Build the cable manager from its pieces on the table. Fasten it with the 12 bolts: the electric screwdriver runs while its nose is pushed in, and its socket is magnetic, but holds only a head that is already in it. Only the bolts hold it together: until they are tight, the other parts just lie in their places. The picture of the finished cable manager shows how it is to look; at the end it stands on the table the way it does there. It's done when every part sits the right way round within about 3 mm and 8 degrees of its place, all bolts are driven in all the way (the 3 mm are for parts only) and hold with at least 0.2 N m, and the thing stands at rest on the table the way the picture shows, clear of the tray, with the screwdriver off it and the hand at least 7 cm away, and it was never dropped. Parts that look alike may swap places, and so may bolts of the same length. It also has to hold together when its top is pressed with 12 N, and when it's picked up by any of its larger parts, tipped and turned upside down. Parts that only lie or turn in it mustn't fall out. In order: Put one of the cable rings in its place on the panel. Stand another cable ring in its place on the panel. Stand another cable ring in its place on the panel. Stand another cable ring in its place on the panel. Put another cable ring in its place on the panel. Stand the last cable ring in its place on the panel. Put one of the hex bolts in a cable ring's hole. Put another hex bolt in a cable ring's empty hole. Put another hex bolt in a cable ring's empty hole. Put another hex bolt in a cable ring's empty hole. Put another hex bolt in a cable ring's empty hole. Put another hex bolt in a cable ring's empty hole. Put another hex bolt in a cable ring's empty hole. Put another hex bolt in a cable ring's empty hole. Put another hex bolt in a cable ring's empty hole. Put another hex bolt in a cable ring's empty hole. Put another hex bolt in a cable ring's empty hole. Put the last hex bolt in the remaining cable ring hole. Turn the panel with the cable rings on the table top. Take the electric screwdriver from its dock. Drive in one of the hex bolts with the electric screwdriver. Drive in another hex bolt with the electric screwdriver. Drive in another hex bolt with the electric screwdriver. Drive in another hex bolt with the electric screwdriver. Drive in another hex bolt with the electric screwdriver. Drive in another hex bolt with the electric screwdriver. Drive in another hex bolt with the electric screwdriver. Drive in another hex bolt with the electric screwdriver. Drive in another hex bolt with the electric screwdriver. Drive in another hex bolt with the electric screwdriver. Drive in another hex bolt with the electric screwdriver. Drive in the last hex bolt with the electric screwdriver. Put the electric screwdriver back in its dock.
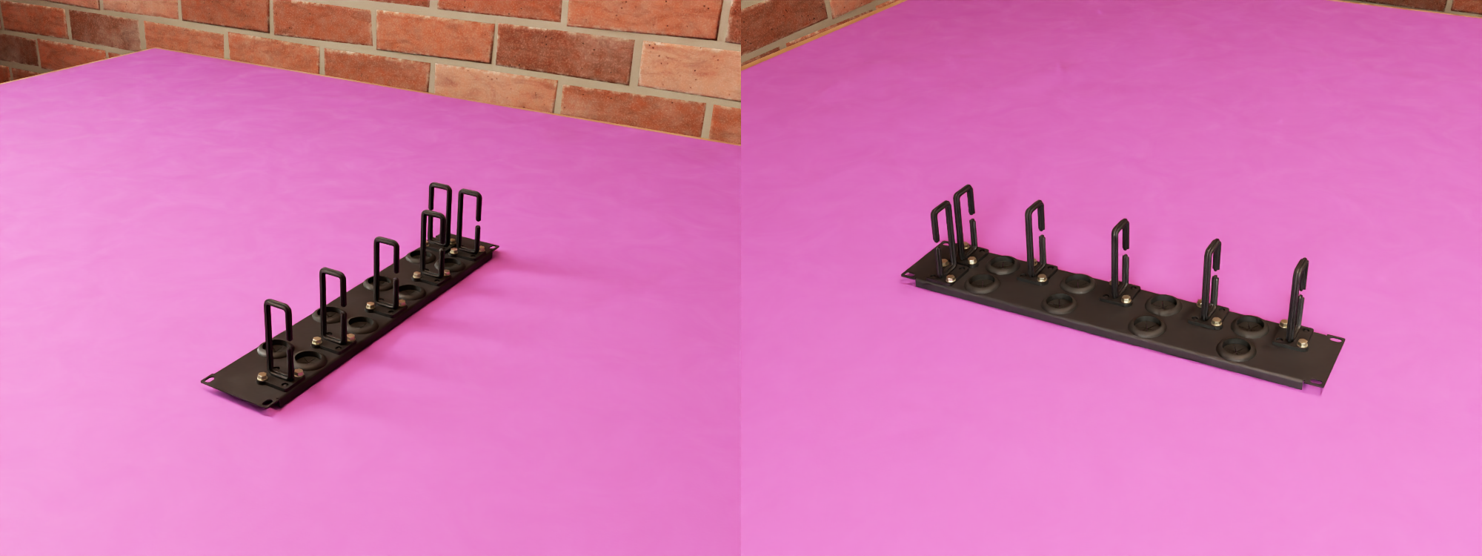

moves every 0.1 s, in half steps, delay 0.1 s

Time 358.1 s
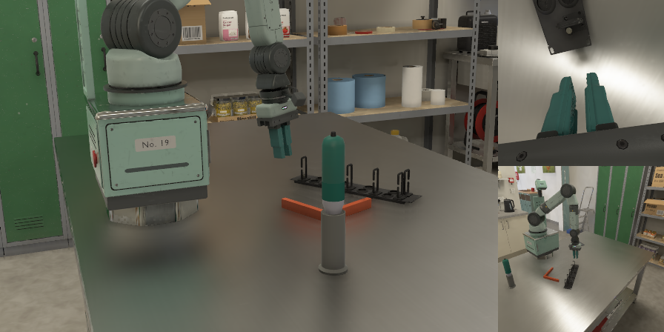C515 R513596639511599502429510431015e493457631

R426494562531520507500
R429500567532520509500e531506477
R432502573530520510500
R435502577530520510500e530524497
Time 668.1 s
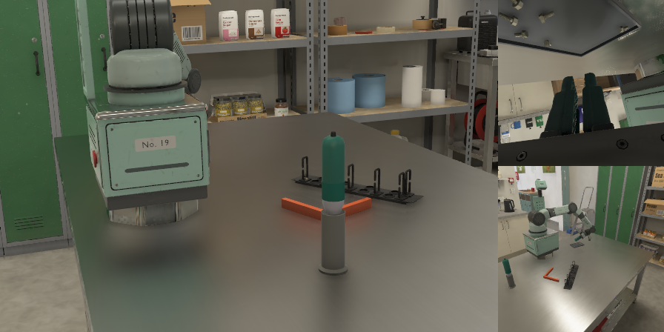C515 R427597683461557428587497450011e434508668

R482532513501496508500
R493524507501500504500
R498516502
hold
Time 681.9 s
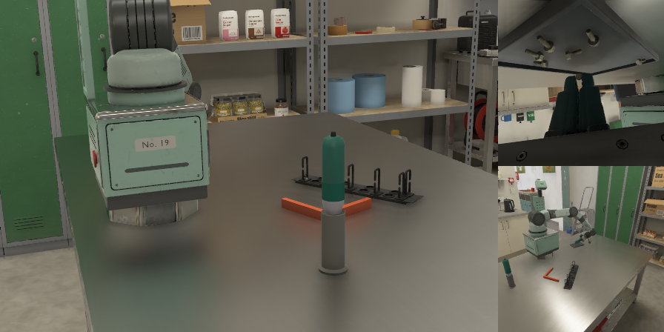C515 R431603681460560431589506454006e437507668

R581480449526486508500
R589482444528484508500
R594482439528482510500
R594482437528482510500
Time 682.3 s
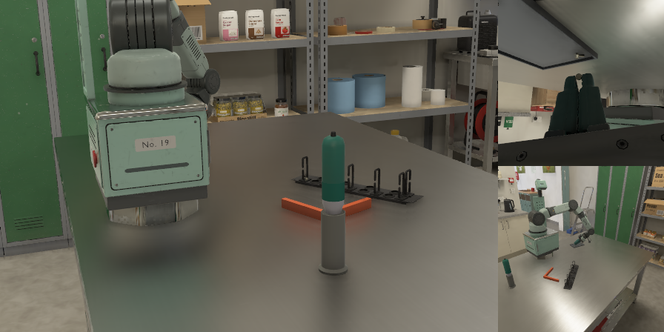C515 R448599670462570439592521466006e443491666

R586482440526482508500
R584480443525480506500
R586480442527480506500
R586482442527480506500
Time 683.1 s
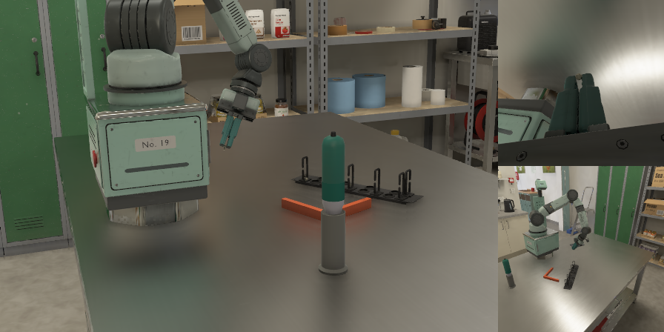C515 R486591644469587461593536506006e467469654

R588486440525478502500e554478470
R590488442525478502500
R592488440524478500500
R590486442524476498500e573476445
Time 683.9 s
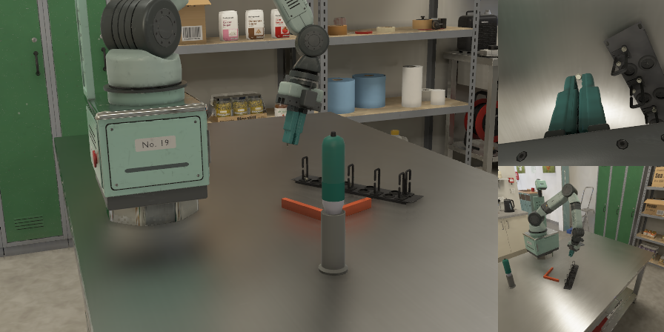C515 R524585619477596486583527549006e495459631

R588480442523474494500
R589480444523474494500
R587484446521476495500
R580494452519480495500
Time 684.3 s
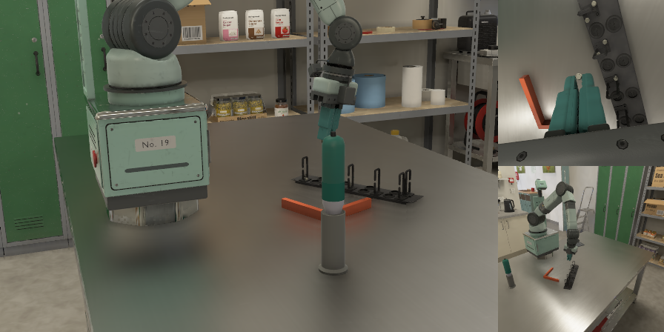C515 R543581607482598499573514567006e507457614

R565510462517482495500
R544530473514486496500
R526550484508492497500
R509566493504496497500
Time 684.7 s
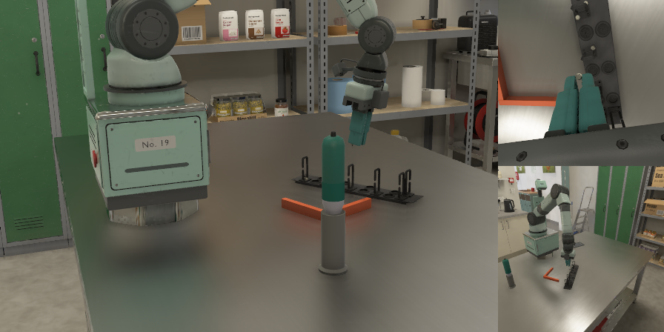C515 R555583600484598508565505576006e515461605

R498574498
R494570503
R495560505
R497544505
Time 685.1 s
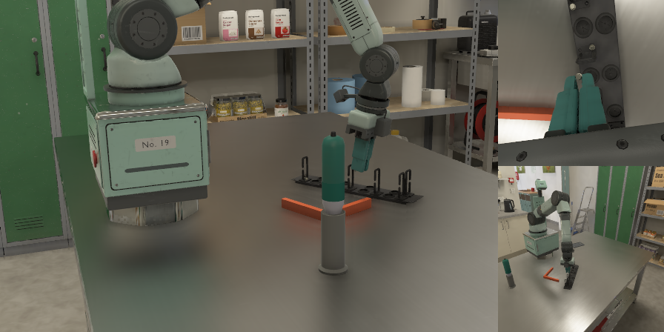C515 R556599599485598509564503577006e524473603

R496526503
R498514502
hold
hold
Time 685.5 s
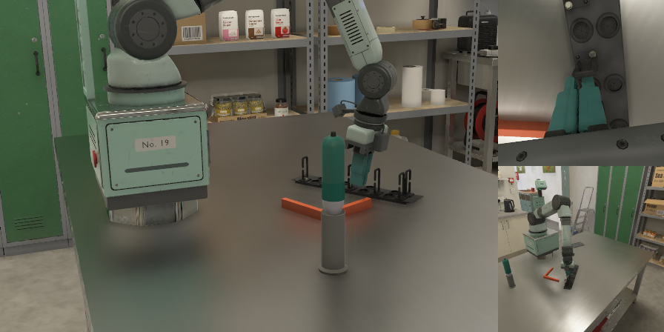C515 R555604600485598509564503577006e525475603

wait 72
R498504500
R496508503
R496510503
R498508502
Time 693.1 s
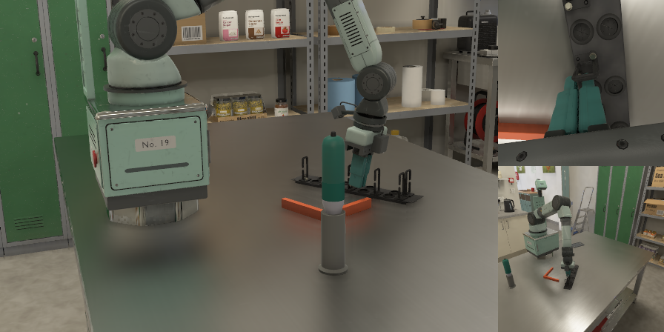C515 R555606600485598509564503577006e525476604

R500506500
hold
R500502500
hold
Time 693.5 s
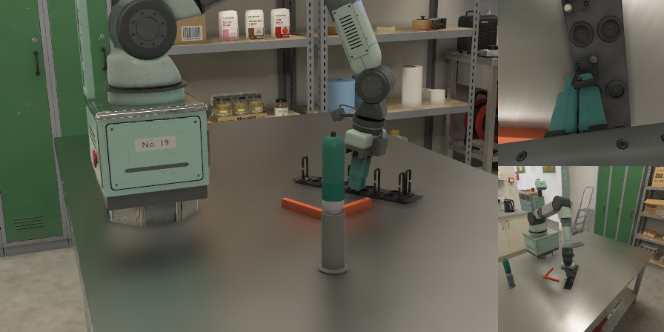C515 R554607600485598509564503577006e526477604

R500502500
hold
R498502502
hold
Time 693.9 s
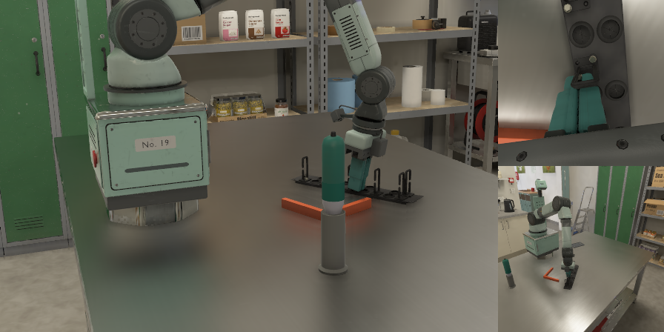C515 R554607600485598509564503577006e526477604

hold
R498500502
hold
R498502502
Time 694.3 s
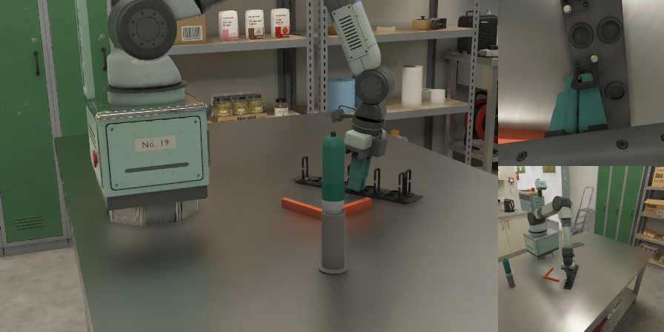C515 R554607601485599509564503577006e526477604

hold
R500502500
hold
hold
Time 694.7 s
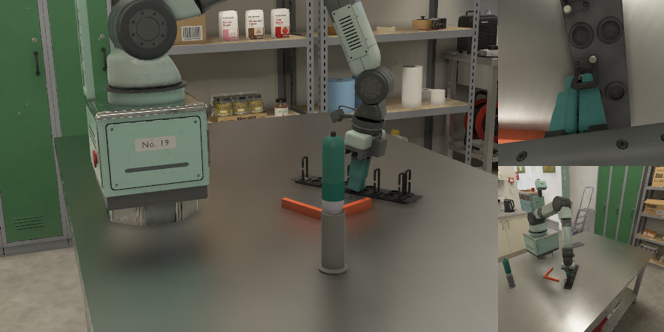C515 R554607601485598509564503577006e526477604

hold
hold
hold
hold
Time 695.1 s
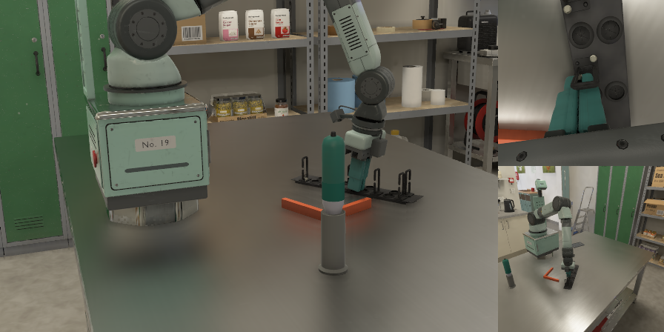C515 R554607601485598509564503577006e526477604

hold
hold
hold
hold
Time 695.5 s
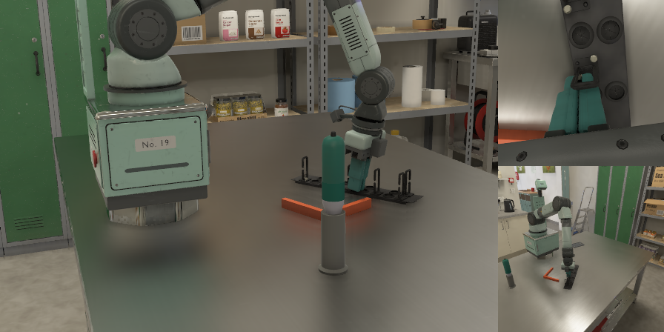C515 R554607601485598509564503577006e526477604

hold
hold
hold
hold
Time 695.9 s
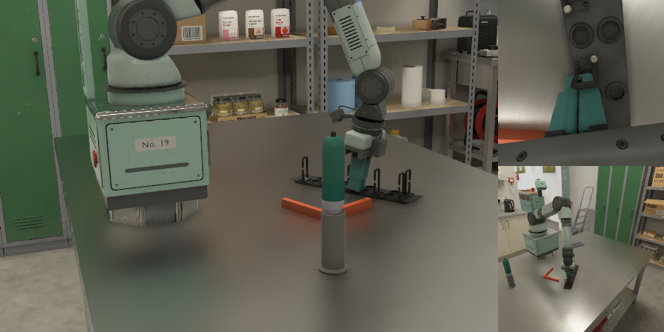C515 R554607601485598509564503577006e526477604

hold
hold
hold
hold
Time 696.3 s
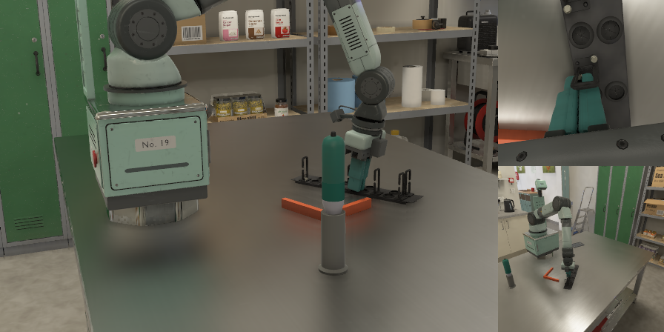C515 R554607601485598509564503577006e526477604

hold
hold
hold
hold
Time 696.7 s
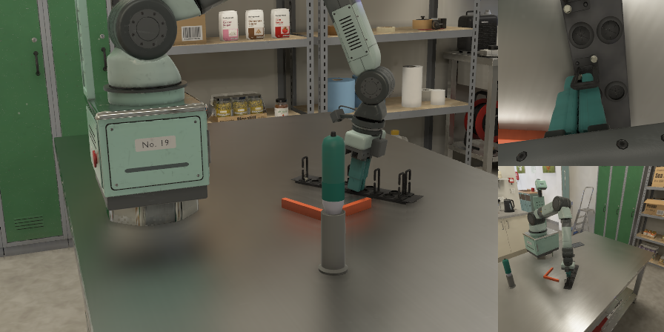C515 R554607601485598509564503577006e526477604

hold
hold
hold
hold
hold
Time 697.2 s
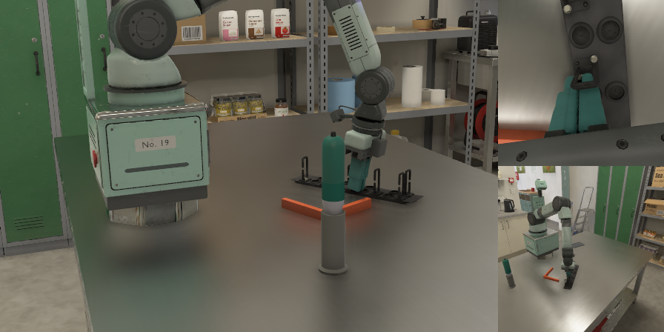C515 R554607601485598509564503577006e526477604

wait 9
R500502500500500500514
R500502500500500500505
hold
hold
hold
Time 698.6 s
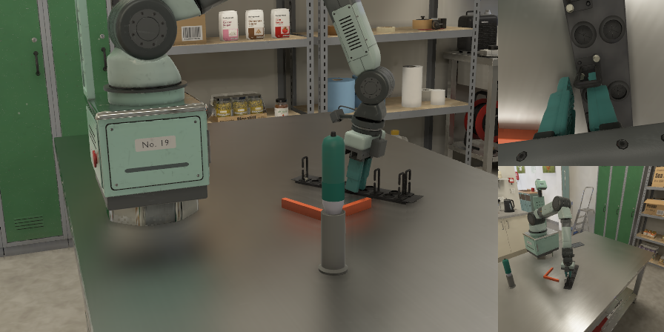C515 R554607600485598509564503577017e526477604

hold
hold
hold
hold
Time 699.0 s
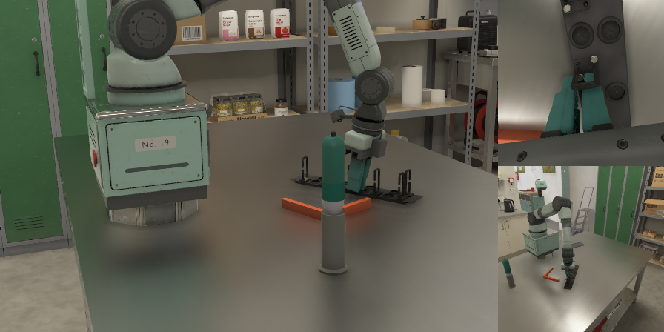C515 R554608601485598509564503577011e526477604

hold
hold
hold
hold
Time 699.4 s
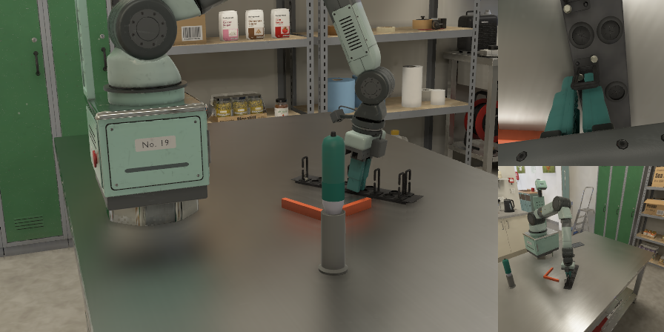C515 R554608601485598509564503577011e526477604

hold
hold
hold
hold
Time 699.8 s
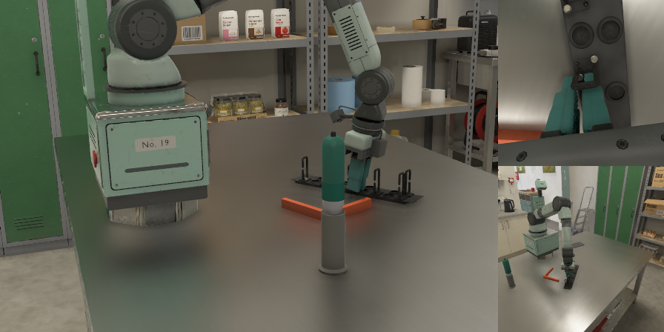C515 R554608601485598509564503577011e526477604

hold
hold
hold
hold
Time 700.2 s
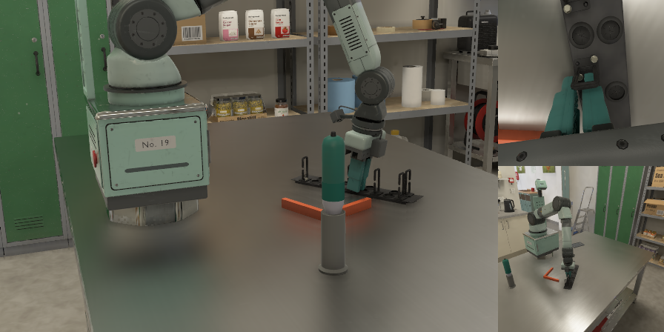C515 R554608601485598509564503577011e526477604

hold
hold
hold
hold
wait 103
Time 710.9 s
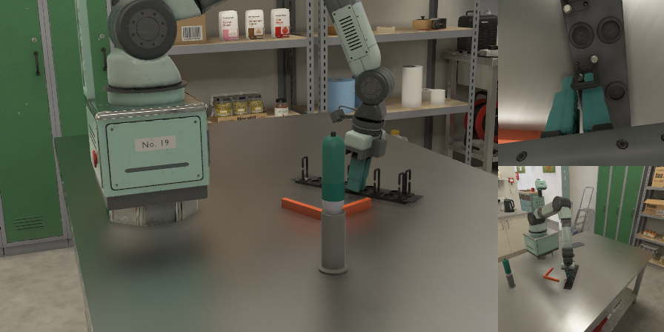C515 R554608601485598509564503577011e526477604

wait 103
R500498500
R502492500
R504480497
R507466493
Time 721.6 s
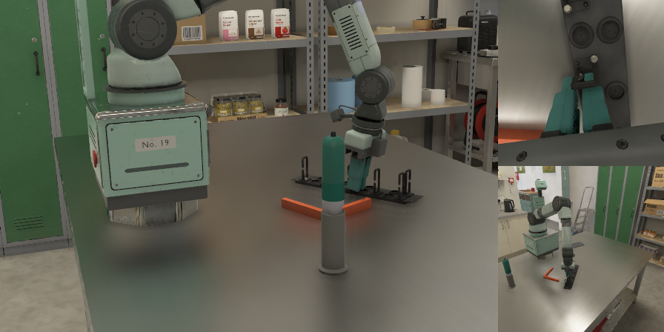C515 R554607601485598509564503577011e526477604

R509448493
R513428492
R511418494
R502424502498500498500
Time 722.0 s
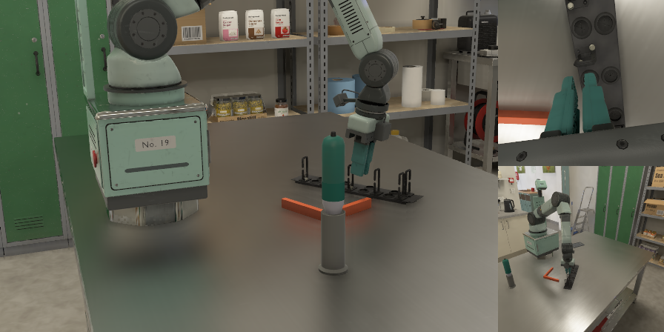C515 R557594599485599509564503577011e520467603

R488442514493502495500
R475462532489504492500
R461484550484506490500
R446498569480506489500
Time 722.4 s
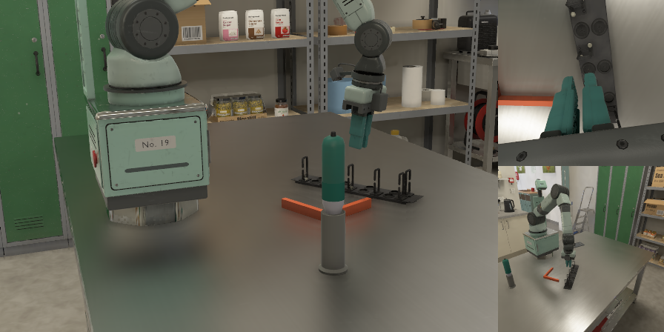C515 R553583603490599503565504575011e509458611

R437508578478506487500
R430516583478508485500e410508615
R427518580480508485500e397522621
R423516576480506485500
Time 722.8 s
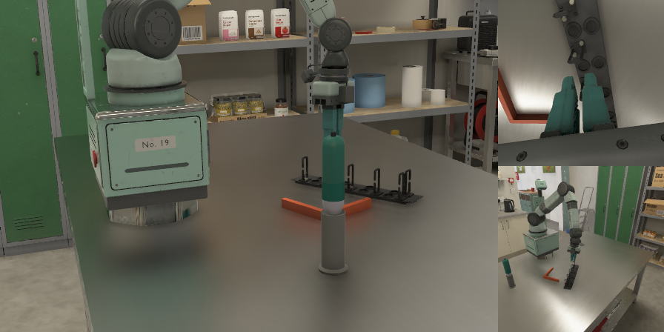C515 R539585620500599488570509571011e491460635

R422514572482506487500
R420516573482506487500
R421514569482506487500
R417510569484504486500
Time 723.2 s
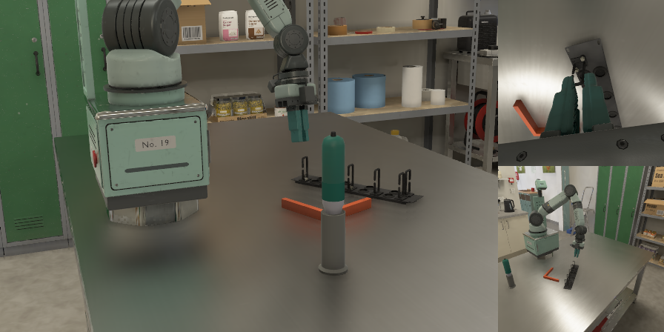C515 R522588636509596474574511566011e465467653

R416508561484504486500
R411512552483506484500
R406516536483506484500
R399518525481506485500
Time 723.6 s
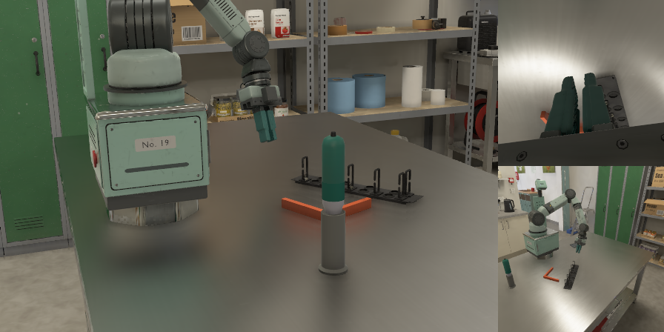C515 R504590648518591462578510562011e436478660

R392518520481506485500
R395516518483504484500
R400514519483504484500
R405516529483506484500
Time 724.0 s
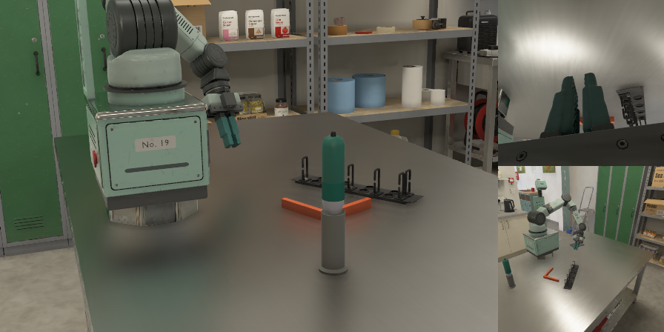C515 R481594652527582450581508558011e410489657

R403516539481506483500e436550481
R404516547481506483500e469536493
R407516553483506482500e488536500
R409518556485504484500e495546505
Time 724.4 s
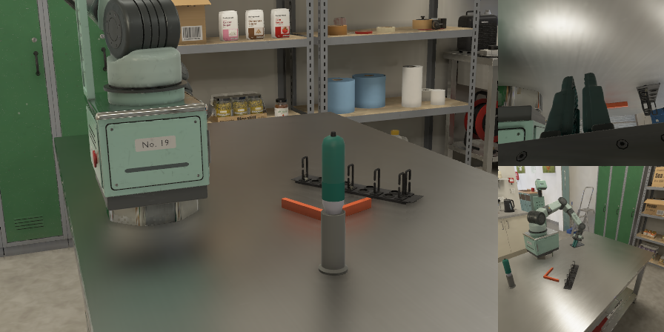C515 R460597661535571439585505553011e400499655

R420520548486504486500e499552508
R441520539488504488500
R461518526493502491500
R478516513495502497500
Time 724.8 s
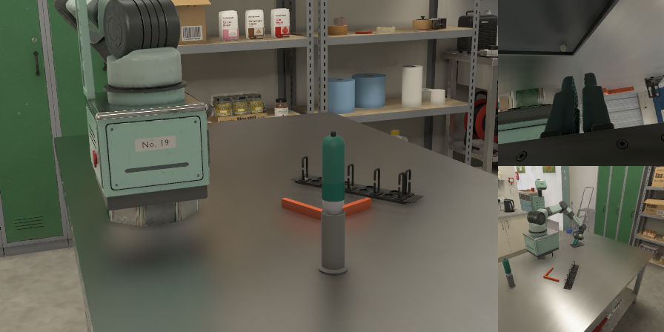C515 R445601671541560431586500551011e400510656

R491510505e498522498
hold
hold
hold
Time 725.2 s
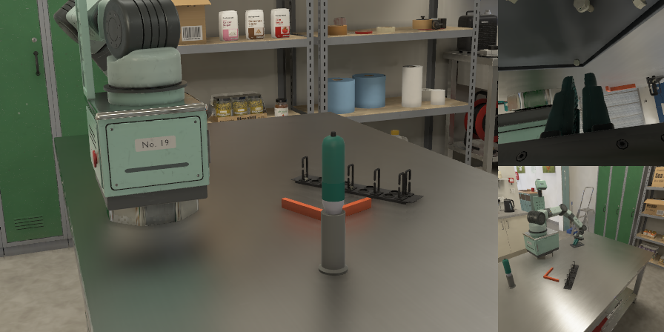C515 R442603672540559430586500550011e399513656

hold
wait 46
R500506500500498498500
R500512500500496498500e505504503
R500516500500496500500
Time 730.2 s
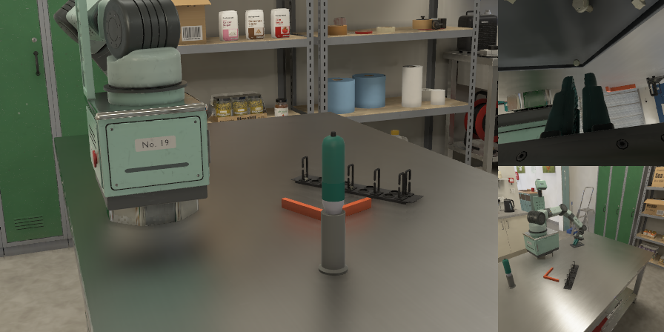C515 R443604672541559431586500551011e400514656

R500514500
R500512498
R500508500
R500506500
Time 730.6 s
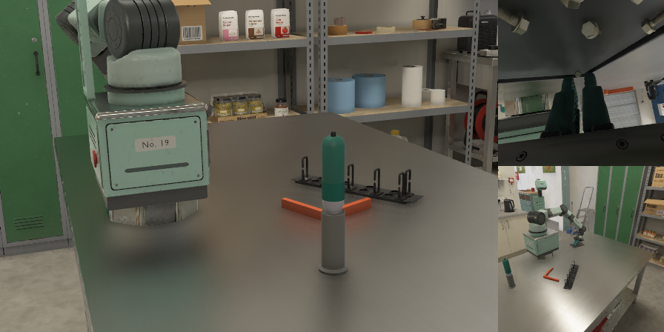C515 R443606672542559431585500552011e400515656

hold
hold
R502502500500500500489
hold
hold
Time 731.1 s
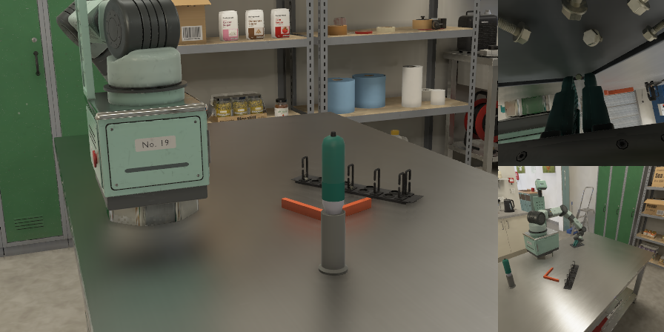C515 R443607672542559431585500552010e400515657

hold
hold
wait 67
R502498498
R504494497e493498495
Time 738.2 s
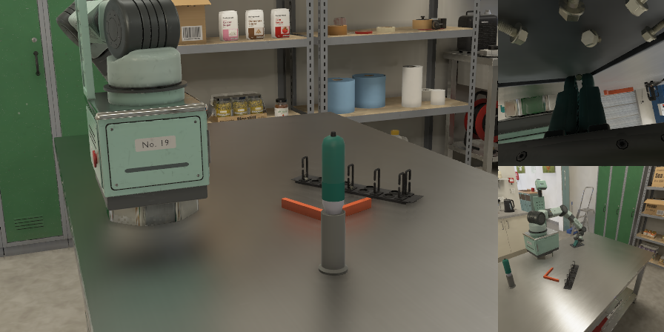C515 R443607672542559431585500552006e400515657

R513488494502498502500
R525482488505498505500e504464501
R541478478507498509500
R556476467510498511500e503444495
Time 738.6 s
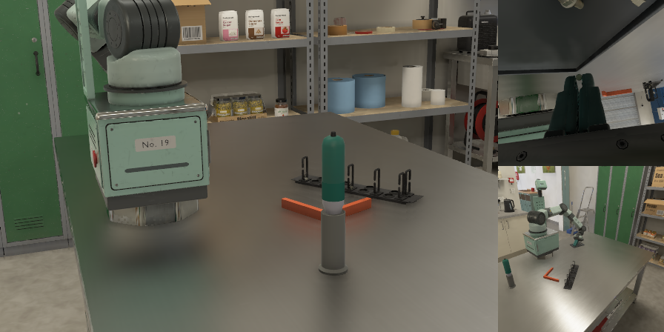C515 R447604670541562433585501553006e400511656

R570476455512498512500
R576478444514496514500e505444493
R582480441517496516500e503458493
R584482443517496516500e505472495
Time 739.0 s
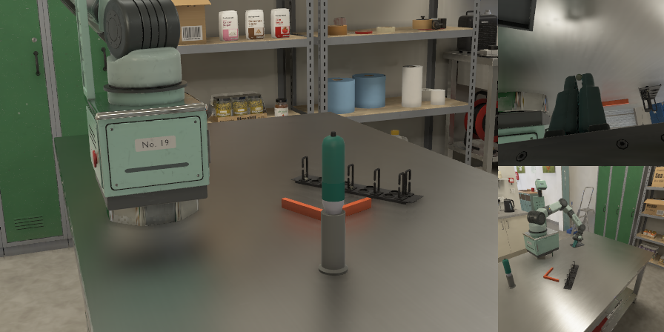C515 R464599658535573441583505555006e401497655

R589480444517496516500e523474505
R591478444516496514500
R588480442516494514500
R586484438516494514500
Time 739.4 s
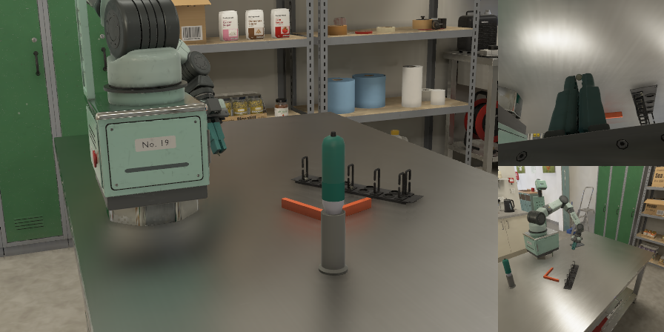C515 R483595646528583452581507559006e412487658

R582484439515494516500
R580484441515494516500
R580484441516496514500
R582482441516496514500
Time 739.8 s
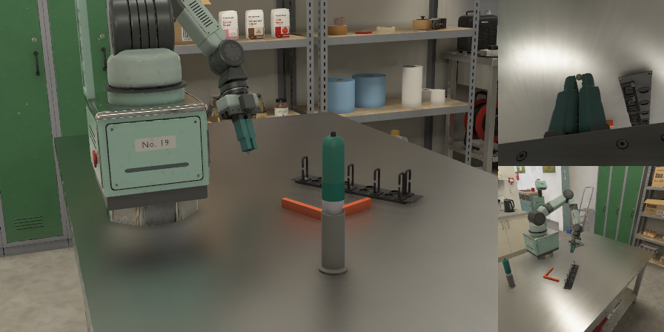C515 R499592634521590462578509562006e434476659

R584484441516494514500
R588486442516494514500
R588484442518494513500
R583482445518496513500
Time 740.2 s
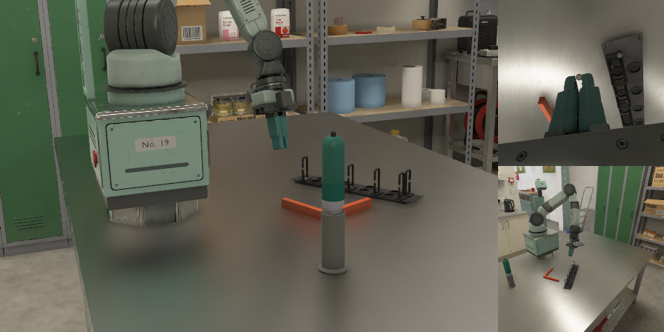C515 R517588622512596474574509566006e468462649

R583484445518496513500
R582488443516494514500
R584484441518494513500
R582480441518494511500
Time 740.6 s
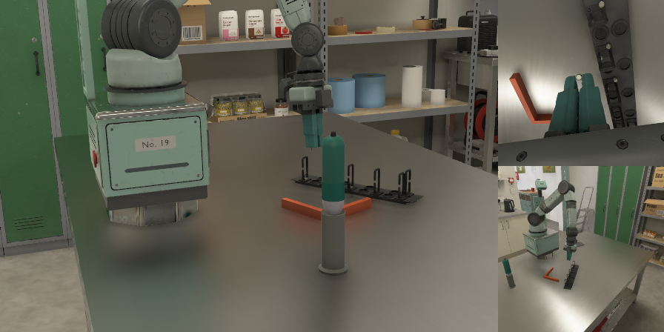C515 R537585608502599488570507571006e498455623

R582476443518496511500
R583478447518496513500
R581484449518494511500
R581492447518494509500e557534439
